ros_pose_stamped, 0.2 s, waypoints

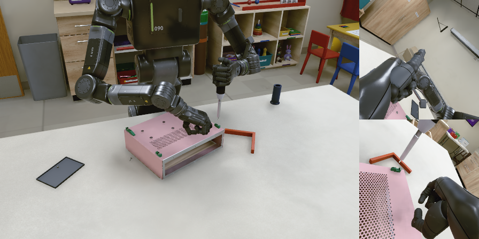R 405 11 122, 0 13 -99, 28 95 12, 3, tips 17 34 106, 18 60 108, 7 43 74, -10 40 66, -22 39 59. L 325 60 349, -27 -96 5, -96 27 -5, 0, tips 65 -95 80, 22 -38 74, 5 -31 65, -11 -30 65, -29 -45 76. Base. Camera 1318 -379 792, -81 28 -52, 32 95 0
right_pose: {position: {x: 0.4047, y: 0.0106, z: 0.1218}, orientation: {x: -0.139, y: -0.988, z: -0.062, w: 0.010}}
right_gripper: {position: 0.0030}
right_thumb: {thumb_x: 0.0175, thumb_y: 0.0340, thumb_z: 0.1060}
right_index: {index_x: 0.0182, index_y: 0.0605, index_z: 0.1080}
right_middle: {middle_x: 0.0066, middle_y: 0.0433, middle_z: 0.0741}
right_ring: {ring_x: -0.0100, ring_y: 0.0402, ring_z: 0.0659}
right_little: {little_x: -0.0216, little_y: 0.0394, little_z: 0.0590}
left_pose: {position: {x: 0.3252, y: 0.0597, z: 0.3489}, orientation: {x: 0.401, y: -0.559, z: 0.451, w: 0.569}}
left_gripper: {position: 0.0000}
left_thumb: {thumb_x: 0.0645, thumb_y: -0.0954, thumb_z: 0.0797}
left_index: {index_x: 0.0218, index_y: -0.0380, index_z: 0.0736}
left_middle: {middle_x: 0.0049, middle_y: -0.0312, middle_z: 0.0655}
left_ring: {ring_x: -0.0114, ring_y: -0.0303, ring_z: 0.0655}
left_little: {little_x: -0.0286, little_y: -0.0454, little_z: 0.0764}
base: {forward: 0.0000, left: 0.0000, turn_left: 0.000}

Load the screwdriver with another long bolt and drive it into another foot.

right_pose: {position: {x: 0.4045, y: 0.0105, z: 0.1219}, orientation: {x: -0.139, y: -0.988, z: -0.062, w: 0.010}}
right_gripper: {position: 0.0027}
right_thumb: {thumb_x: 0.0175, thumb_y: 0.0338, thumb_z: 0.1060}
right_index: {index_x: 0.0182, index_y: 0.0603, index_z: 0.1073}
right_middle: {middle_x: 0.0066, middle_y: 0.0433, middle_z: 0.0742}
right_ring: {ring_x: -0.0101, ring_y: 0.0402, ring_z: 0.0652}
right_little: {little_x: -0.0207, little_y: 0.0393, little_z: 0.0584}
left_pose: {position: {x: 0.3192, y: 0.0591, z: 0.3352}, orientation: {x: 0.394, y: -0.563, z: 0.450, w: 0.570}}
left_thumb: {thumb_x: 0.0643, thumb_y: -0.0954, thumb_z: 0.0806}
left_index: {index_x: 0.0221, index_y: -0.0388, index_z: 0.0703}
left_middle: {middle_x: 0.0048, middle_y: -0.0348, middle_z: 0.0617}
left_ring: {ring_x: -0.0115, ring_y: -0.0317, ring_z: 0.0621}
left_little: {little_x: -0.0288, little_y: -0.0461, little_z: 0.0751}
base: {forward: 0.0002, left: 0.0005, turn_left: -0.001}
